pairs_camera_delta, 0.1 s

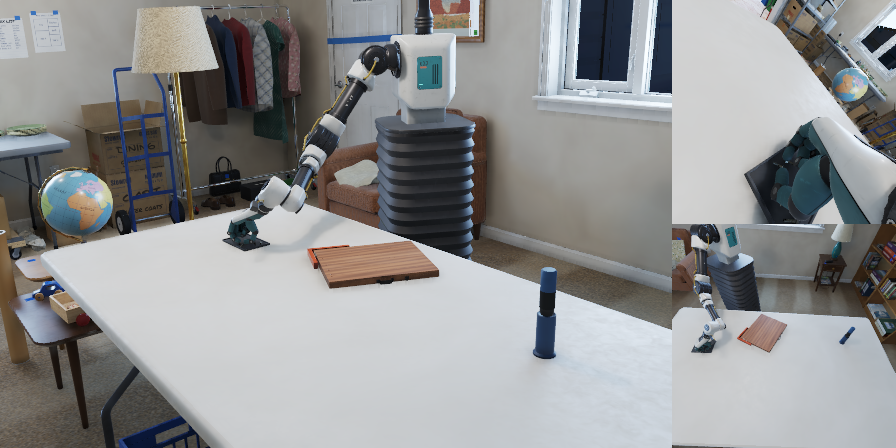R -303 66 2169, -5 94 33, -93 -17 33, 3, tips 18 34 106, 18 60 108, 6 44 74, -10 40 66, -21 39 59. Base. Camera 692, -4 -96 -29

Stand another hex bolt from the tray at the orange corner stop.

position x=-1 y=+9 z=+2 rotation rx=-0.1 ry=-0.5 rz=+0.1 grip=-1 thumb thumb_x=+0 thumb_y=+0 thumb_z=+0 index index_x=-1 index_y=+1 index_z=+0 middle middle_x=+0 middle_y=+0 middle_z=+0 ring ring_x=+0 ring_y=+0 ring_z=-1 little little_x=+0 little_y=+0 little_z=+0 | base forward=+0 left=+0 turn_left=+0.0
